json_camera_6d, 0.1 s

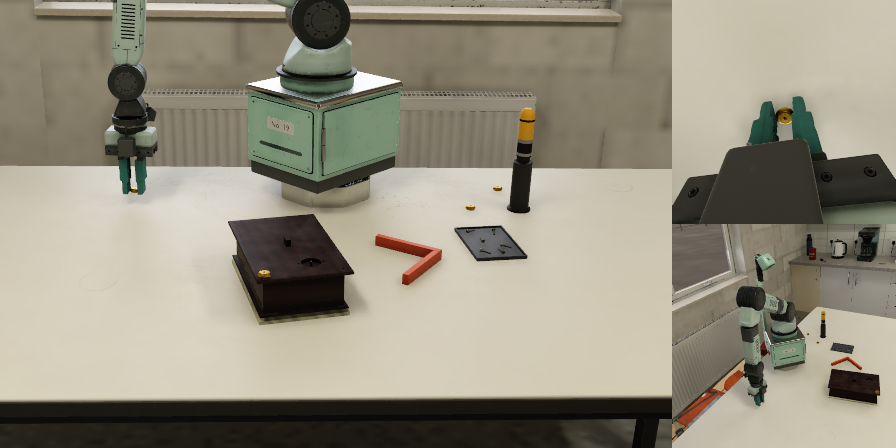R -413 -76 1959, -2 93 37, -100 -4 4, 19. Camera 710, 2 -93 -38
{"arm": {"position": [-0.413, -0.076, 1.959], "rotation": [-0.056, 0.369, -0.928, -0.998, -0.041, 0.044], "gripper": 0.019}}

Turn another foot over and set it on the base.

{"arm": {"position": [-0.385, -0.078, 1.921], "rotation": [-0.002, 0.373, -0.928, -1.000, -0.023, -0.007], "gripper": 0.014}}
